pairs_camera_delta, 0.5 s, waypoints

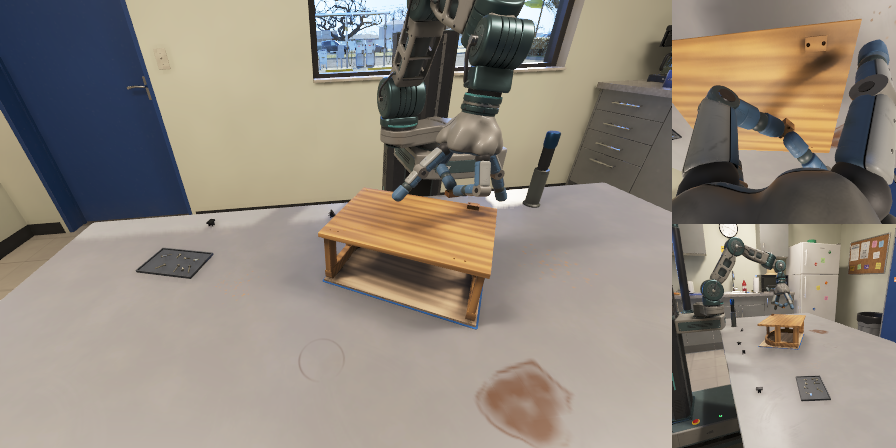R 224 -49 588, -11 88 46, 24 48 -85, 6, tips 0 -13 127, 114 0 146, 0 12 127, -114 0 147. Base. Camera 448, -4 -86 -51

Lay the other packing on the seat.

position x=-36 y=+76 z=-76 rotation rx=+2.0 ry=+29.2 rz=+18.1 grip=-1 thumb thumb_x=+0 thumb_y=+0 thumb_z=+0 index index_x=+0 index_y=+0 index_z=+0 middle middle_x=+0 middle_y=-1 middle_z=-1 ring ring_x=+0 ring_y=+0 ring_z=+0 | base forward=+0 left=+0 turn_left=+0.0
